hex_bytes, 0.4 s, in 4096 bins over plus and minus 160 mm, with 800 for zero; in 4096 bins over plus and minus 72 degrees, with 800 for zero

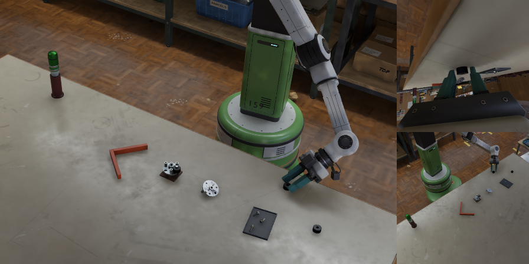R 361 1328 1393, -75 62 -23, 29 0 -96, 34. Base. Camera 1349, 3 63 78, 100 -5 0

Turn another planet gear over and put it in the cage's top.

803801803800800800FFF800800800
